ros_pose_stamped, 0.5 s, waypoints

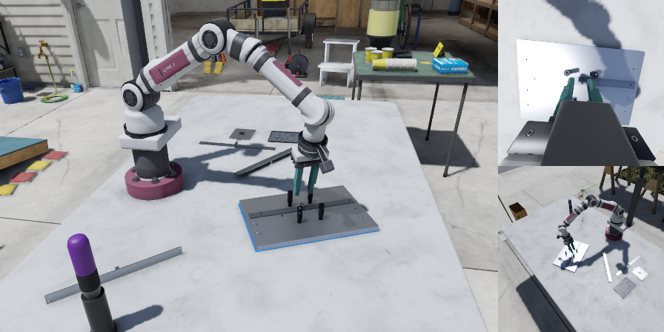R 452 -72 831, -11 24 -96, 91 41 0, 25. Camera 501 -946 1355, -19 87 -46, 98 20 -3
pose: {position: {x: 0.4524, y: -0.0720, z: 0.8306}, orientation: {x: -0.540, y: -0.831, z: -0.073, w: 0.114}}
gripper: {position: 0.0253}

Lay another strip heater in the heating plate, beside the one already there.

pose: {position: {x: 0.4383, y: 0.0247, z: 0.8585}, orientation: {x: -0.577, y: -0.809, z: -0.033, w: 0.107}}
gripper: {position: 0.0260}
